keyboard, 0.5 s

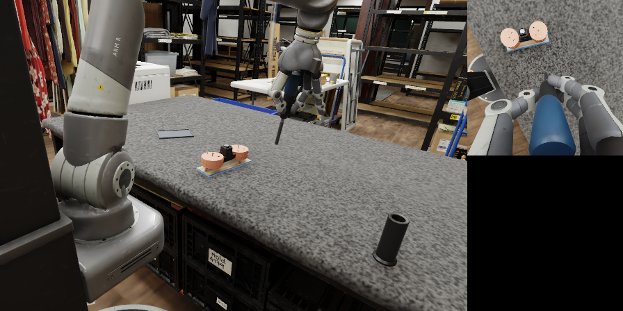R 162 178 773, -8 98 20, 89 -2 46, 18, tips 0 -18 174, 30 13 175, 0 23 178, -30 103 173. Base. Camera 427, 3 40 92, 100 -7 0

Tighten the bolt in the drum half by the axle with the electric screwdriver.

> a51 f30 w80 i3 q12 j1 x15
